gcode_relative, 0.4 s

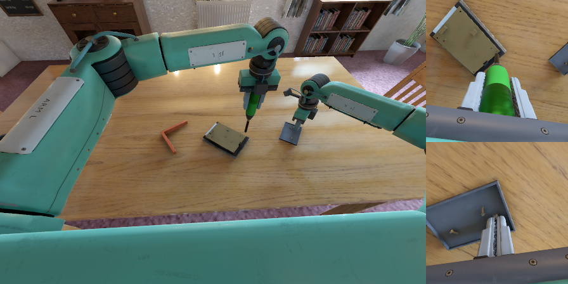R 597 -415 17, -7 -8 -99, 75 -66 0, 2. L 552 -163 201, 0 0 -100, 0 -100 0, 35. Base. Head -3 54. Camera 129 -7 583, 58 -3 -81, -5 -100 0

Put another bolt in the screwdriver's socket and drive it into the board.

T1 G91 G1 X-0.9 Y1.7 Z11.5 A0.6 B-0.4 C0.0 S0.1
T2 G91 G1 X0.0 Y0.0 Z0.0 A0.0 B0.0 C0.0 S0.0
